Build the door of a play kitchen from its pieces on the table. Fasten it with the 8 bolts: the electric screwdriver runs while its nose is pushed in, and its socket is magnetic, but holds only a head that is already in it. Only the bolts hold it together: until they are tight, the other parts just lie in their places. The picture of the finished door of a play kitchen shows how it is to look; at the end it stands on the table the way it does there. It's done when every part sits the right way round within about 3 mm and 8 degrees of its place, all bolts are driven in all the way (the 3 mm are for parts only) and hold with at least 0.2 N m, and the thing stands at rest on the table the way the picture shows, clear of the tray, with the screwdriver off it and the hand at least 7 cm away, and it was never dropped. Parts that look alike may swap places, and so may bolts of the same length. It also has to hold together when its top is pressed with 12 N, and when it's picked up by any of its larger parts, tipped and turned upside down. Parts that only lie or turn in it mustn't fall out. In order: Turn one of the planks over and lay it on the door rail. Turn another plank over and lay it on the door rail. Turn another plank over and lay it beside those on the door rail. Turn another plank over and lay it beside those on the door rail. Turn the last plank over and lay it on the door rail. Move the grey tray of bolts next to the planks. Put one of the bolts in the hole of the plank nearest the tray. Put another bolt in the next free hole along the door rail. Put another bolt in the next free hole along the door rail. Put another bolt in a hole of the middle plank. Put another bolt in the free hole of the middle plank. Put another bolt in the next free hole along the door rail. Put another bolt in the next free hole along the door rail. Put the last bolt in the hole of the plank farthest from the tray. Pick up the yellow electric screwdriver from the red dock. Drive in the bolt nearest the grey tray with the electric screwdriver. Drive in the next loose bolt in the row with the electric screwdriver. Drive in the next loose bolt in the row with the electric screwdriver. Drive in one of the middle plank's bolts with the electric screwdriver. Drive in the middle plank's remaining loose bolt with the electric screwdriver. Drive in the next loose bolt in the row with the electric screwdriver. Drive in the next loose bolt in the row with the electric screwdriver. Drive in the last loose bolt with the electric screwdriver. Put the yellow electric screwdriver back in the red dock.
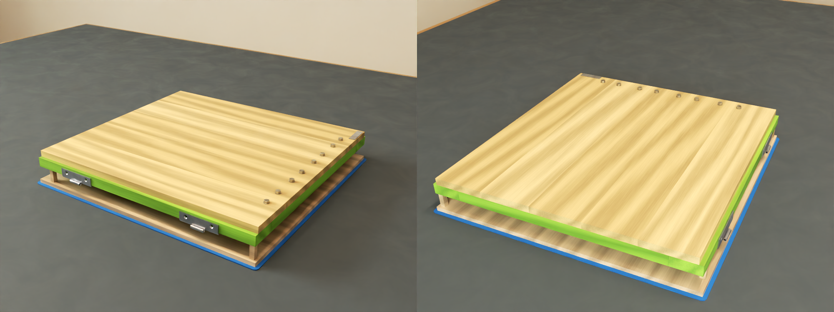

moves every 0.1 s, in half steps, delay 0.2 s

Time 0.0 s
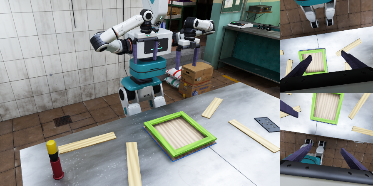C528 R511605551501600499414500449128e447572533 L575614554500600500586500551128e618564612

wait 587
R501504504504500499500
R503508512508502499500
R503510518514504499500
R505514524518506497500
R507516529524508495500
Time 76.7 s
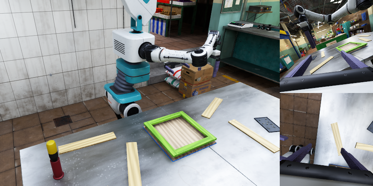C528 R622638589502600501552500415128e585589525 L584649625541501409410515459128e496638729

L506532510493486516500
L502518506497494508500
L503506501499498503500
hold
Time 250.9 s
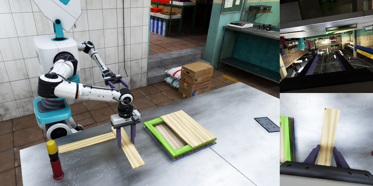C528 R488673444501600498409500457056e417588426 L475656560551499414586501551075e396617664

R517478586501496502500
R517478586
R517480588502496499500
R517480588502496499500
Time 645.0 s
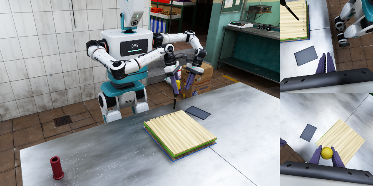C528 R565643527532594485458499409037e478602509 L588667583472594482448500585006e601592668

R513520512499498498500
R501514504500498500500
hold
hold
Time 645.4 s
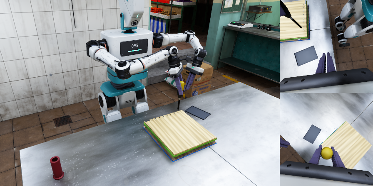C528 R569648530533593486462500408037e481604511 L588667583472594482448500585006e601592669

R500498500
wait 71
R500500500
R500508500
R503516501
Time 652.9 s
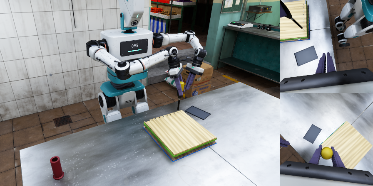C528 R569648530533593486462500408037e481604511 L588667583472594482448500585006e601592669

R501516502
R499512503
R498508501
R500506500
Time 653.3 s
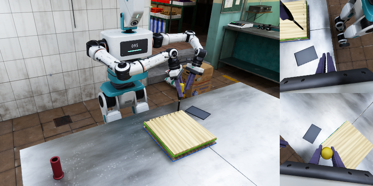C528 R570652530533593486462500408037e481606512 L588667583472594482448500585006e601592669

R500506500
R498510501
R498512501
R499512498
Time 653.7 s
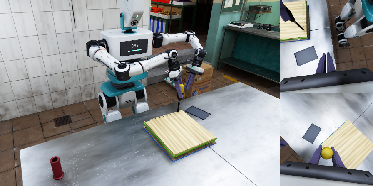C528 R569653530533593486462500408037e480606512 L588667583472594482448500585006e601592669

R499512498
R499510498
R500510500
R500512500
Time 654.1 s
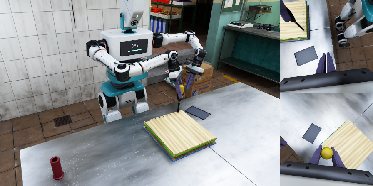C528 R569654530533593486462500408037e480607512 L588667583472594482448500585006e601592669

hold
hold
hold
hold
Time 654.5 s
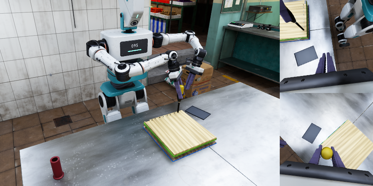C528 R569654530533593486462500408037e480607512 L588667583472594482448500585006e601592669

hold
R500510500
hold
hold
